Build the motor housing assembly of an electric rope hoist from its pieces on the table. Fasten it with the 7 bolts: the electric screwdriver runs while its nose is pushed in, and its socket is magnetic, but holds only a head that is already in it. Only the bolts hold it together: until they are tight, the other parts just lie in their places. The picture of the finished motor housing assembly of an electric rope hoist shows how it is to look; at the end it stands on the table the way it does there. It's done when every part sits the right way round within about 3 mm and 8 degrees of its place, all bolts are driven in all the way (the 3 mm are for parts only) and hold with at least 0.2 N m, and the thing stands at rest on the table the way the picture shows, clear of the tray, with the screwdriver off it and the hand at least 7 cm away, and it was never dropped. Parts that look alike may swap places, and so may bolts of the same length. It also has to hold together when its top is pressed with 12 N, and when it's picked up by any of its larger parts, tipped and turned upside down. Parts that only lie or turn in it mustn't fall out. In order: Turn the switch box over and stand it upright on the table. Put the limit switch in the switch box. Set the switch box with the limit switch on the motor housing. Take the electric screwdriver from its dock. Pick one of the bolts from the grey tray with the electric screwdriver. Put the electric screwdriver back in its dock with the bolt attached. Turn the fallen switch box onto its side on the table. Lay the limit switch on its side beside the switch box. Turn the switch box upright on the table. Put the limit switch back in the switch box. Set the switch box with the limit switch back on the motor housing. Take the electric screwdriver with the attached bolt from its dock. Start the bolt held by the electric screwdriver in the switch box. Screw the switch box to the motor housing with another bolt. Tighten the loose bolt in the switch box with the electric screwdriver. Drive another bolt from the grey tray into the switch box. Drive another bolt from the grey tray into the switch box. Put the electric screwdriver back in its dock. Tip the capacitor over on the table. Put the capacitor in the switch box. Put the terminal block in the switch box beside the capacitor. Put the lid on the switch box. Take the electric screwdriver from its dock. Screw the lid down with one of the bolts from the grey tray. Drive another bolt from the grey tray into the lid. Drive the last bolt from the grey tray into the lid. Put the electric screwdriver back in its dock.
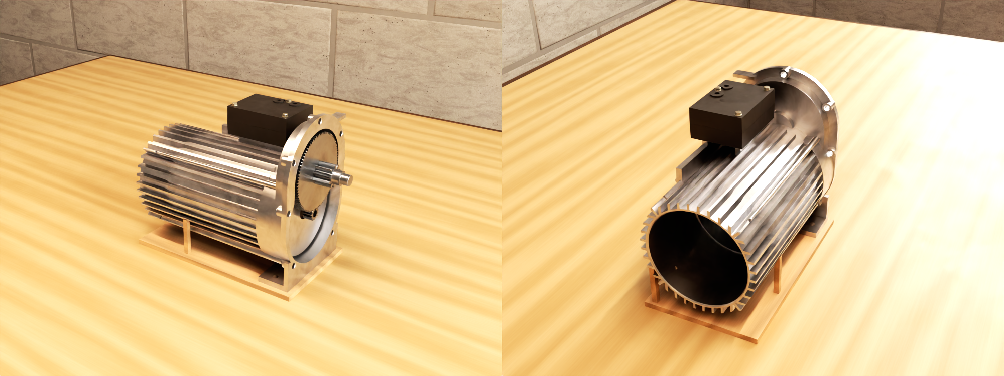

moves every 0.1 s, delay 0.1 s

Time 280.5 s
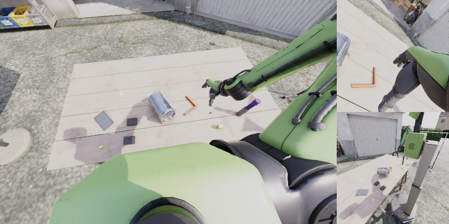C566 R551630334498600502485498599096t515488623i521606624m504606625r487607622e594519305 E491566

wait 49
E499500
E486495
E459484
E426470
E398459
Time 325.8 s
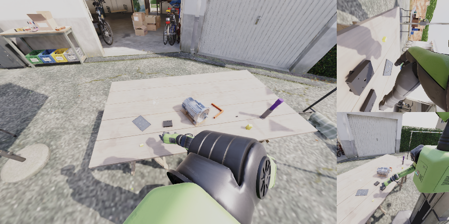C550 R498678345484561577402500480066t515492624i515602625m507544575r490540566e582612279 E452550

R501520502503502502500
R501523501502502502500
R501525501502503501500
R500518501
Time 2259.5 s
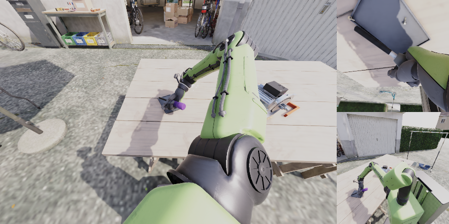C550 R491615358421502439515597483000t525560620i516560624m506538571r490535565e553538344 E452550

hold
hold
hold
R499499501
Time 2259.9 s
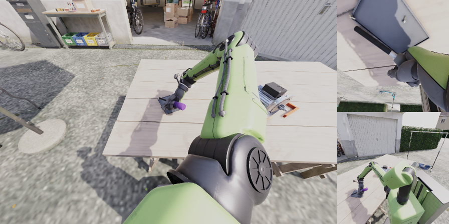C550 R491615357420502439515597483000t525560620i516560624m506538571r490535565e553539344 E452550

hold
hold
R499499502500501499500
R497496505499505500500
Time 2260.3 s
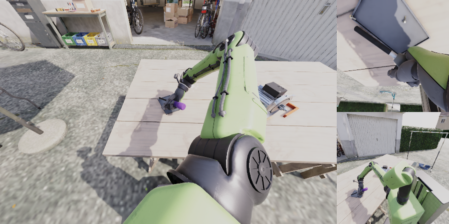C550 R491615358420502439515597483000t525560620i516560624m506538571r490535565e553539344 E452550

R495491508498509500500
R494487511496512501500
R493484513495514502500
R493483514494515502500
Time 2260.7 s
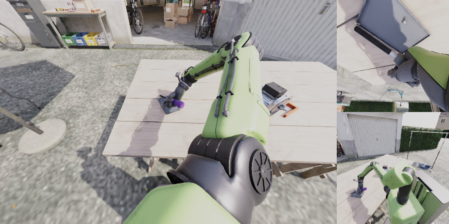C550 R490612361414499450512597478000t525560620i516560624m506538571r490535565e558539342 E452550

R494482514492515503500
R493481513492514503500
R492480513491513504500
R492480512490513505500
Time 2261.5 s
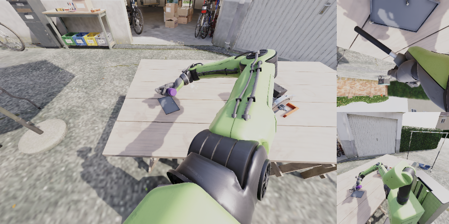C550 R483595374402480491487587453000t525560620i516560624m506538571r490535565e572548335 E452550

R493480509487509506500t491524484
R493482509487509506500
R493485509487509506500
R492490510487509504500
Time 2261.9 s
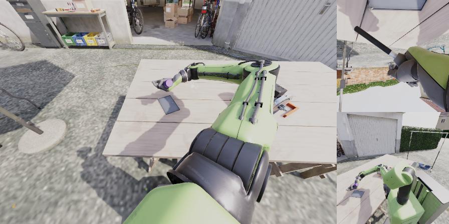C550 R480587379405471510471575441000t525560620i516560624m506538571r491535565e575555333 E452550

R492496510487510502500
R493502510487510500500
R494506511487511498500
R495508511487511498500
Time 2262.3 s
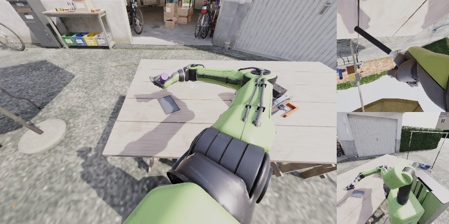C550 R477585385409471529459561432000t525560620i516560624m506538571r491535565e576561331 E452550

R495509510487511498500
R496509510487511498500
R497508509487510499500
R497508509487510499500
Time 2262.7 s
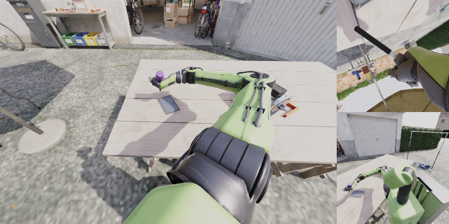C550 R476590390415481549448548429000t525560620i516560624m506538571r491535565e577564331 E452550

R498508509487511499500
R498507508487511500500
R499507507487511500500
R500508507487511500500
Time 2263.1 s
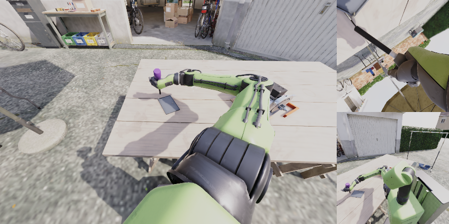C550 R475594394425492565436534431000t525560620i516560624m506538571r491535565e577567330 E452550

R500509507487511501500
R501508506487511502500
R501507505488510502500
R501505504490508502500
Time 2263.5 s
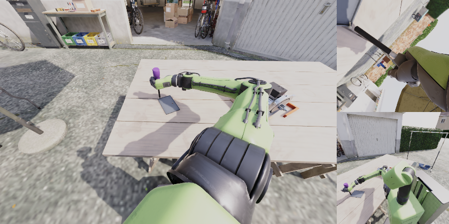C550 R476598398437504577425520437000t525560620i516560624m506538571r491535565e577570329 E452550

R501503502493505501500
R500501500496503500500
R500500500498501500500
hold
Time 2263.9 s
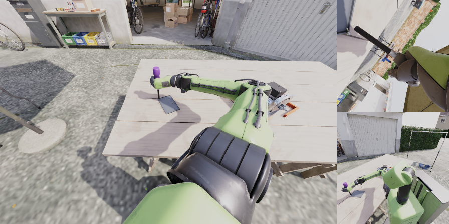C550 R477601399444511582419512443000t525560620i516560624m506538571r491535565e577571329 E452550

Rt490524484
hold
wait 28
R499499500499501500500
R499499503500505500500
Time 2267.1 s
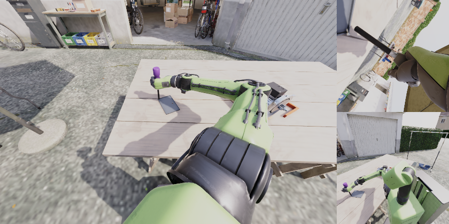C550 R477601399444511582419511443000t524560620i516560624m506538571r491535565e577571329 E452550

R499499506500509500500
R500499507500510500500
R501498506500510501500
R501498506501510501500
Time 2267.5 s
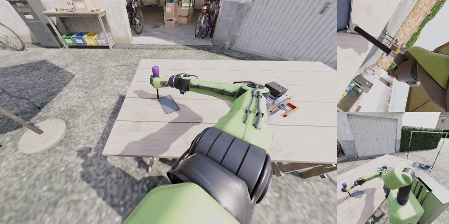C550 R477600402453511588413511452000t524560620i516560624m506538571r491535565e577573328 E452550

R501498505501509501500
R501499506500509501500
R501500505500509501500
R501503503500506501500
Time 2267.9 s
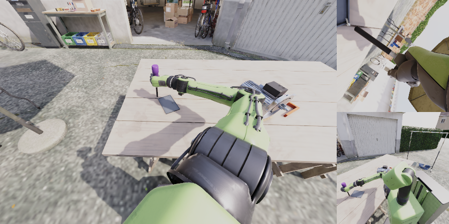C550 R478599405466509594407510465000t524560620i516560624m506538571r491535565e575579327 E452550

R501505500500503500500
R501505499500502500500
R500504499
R500502499499501500500
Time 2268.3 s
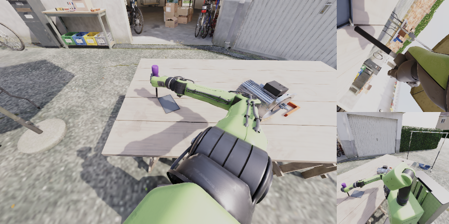C550 R479600406472508596405509472000t524560620i516560624m506538571r491535565e574584326 E452550

R501501499
hold
hold
R500499499
hold
hold
hold
hold
hold
hold
hold
hold
hold
hold
hold
hold
hold
hold
Rt490525483
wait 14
R500499499500499500500
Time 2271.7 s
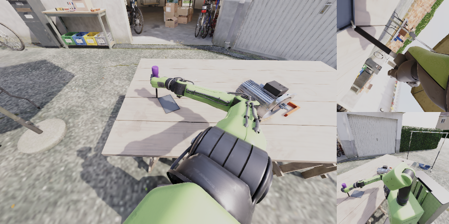C550 R479601406473508596404509472000t524560620i516560624m506538571r491535565e574585326 E452550

R500499498500497500500
R500499498499495499500
R500499498499495499500
R501499498499497499500
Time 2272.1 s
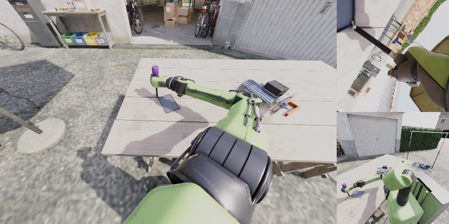C550 R478600406468508594406510467000t524560620i516560624m506538571r491535565e575582326 E452550

R501499498499497500500
R501500498499497500500
R501500498499498499500
R501499499499498499500
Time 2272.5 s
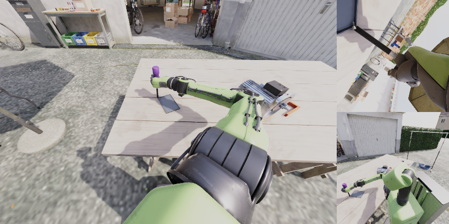C550 R478601405464509593408510463000t524560620i516560624m506538571r491535565e575580327 E452550

R500499498499497500500
R500499498499497500500
R501499498499497499500
R501499498500497499500
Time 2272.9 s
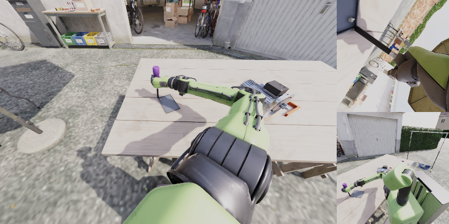C550 R478601404460510591409510459000t524560620i516560624m506538571r491535565e576578327 E452550

R501499499500498499500
R500499499499498500500
R500500499
R500499499
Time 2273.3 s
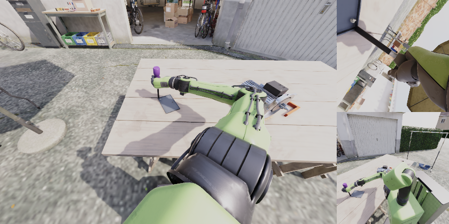C550 R479601404457510590411511456000t524560620i516560624m506538571r491535565e576577328 E452550

R500496499
R499495499500499499500
R498494498499498499500
R498494497499497500500
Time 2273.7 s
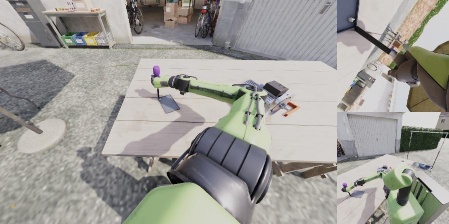C550 R478600404456510589411511455000t524560620i516560624m506538571r491535565e576575328 E452550

R497494495499496500500
R498496495499496499500
hold
R499499500
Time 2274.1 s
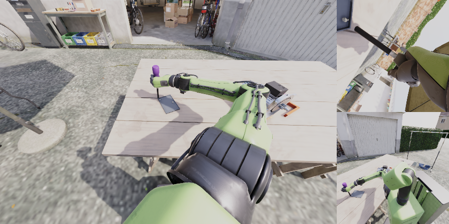C550 R477599402452511587414511451000t524560620i516560624m506538571r491535565e577573329 E452550

R499499500500499500500
hold
hold
hold
Rt489525483
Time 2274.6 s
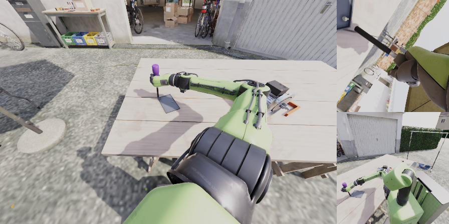C550 R477598402451510587414511450000t524560620i516560624m506538571r491535565e577572329 E452550

hold
R500499499
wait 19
Ri505473487
hold
hold
hold
hold
hold
hold
hold
hold
hold
hold
hold
Rt489525482
hold
hold
hold
hold
hold
hold
hold
hold
hold
hold
hold
hold
hold
hold
hold
hold
hold
hold
Rt489524483
R500497499
R500491499
R500484499
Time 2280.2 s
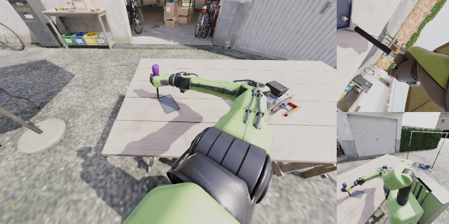C550 R477598402451510587414511450000t524561619i516560624m506538571r491535565e577572329 E452550

R500477499e500477500
R500473499e500473500
R501472499e500471499
R501474499e500474499
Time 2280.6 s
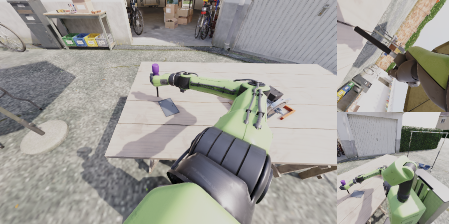C550 R477597402451510586414511450000t524561619i516560624m506538571r491535565e576572329 E452550

R501479499e500479498
R501488498
hold
hold
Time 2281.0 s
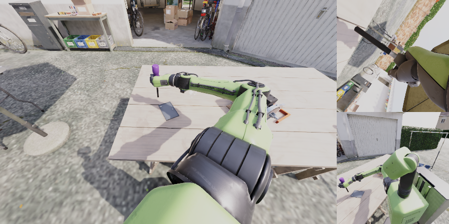C550 R477598402451510587414511450000t524561619i516560624m506538571r491535565e577572329 E452550

R500499500i505472486
hold
hold
hold
R500500500
